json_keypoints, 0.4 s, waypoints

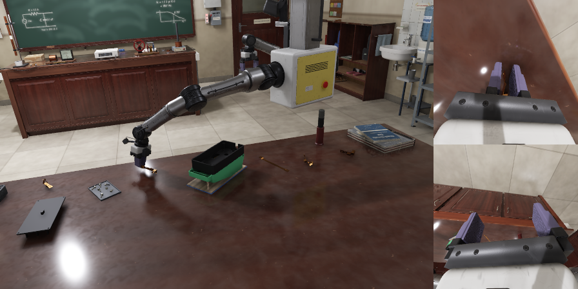R 505 -28 350, 0 0 -100, 0 -100 0, 94. L 277 848 24, 6 20 -98, 37 -91 -17, 18. Base. Camera -1236 1260 779, 79 -46 -41, -52 -85 -6
{"right": {"points": [505.4, -28.3, 469.7, 505.1, 28.6, 349.7, 505.3, -85.4, 349.8]}, "left": {"points": [269.8, 823.8, 141.2, 284.0, 830.5, 20.7, 269.7, 865.5, 27.1]}, "base": [0.0, 0.0, 0.000]}

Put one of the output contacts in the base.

{"right": {"points": [505.3, -28.2, 469.6, 505.0, 28.7, 349.6, 505.2, -85.3, 349.6]}, "left": {"points": [269.6, 825.7, 137.2, 283.8, 832.7, 16.7, 269.6, 867.7, 23.1]}, "base": [-0.1, 0.1, 0.000]}
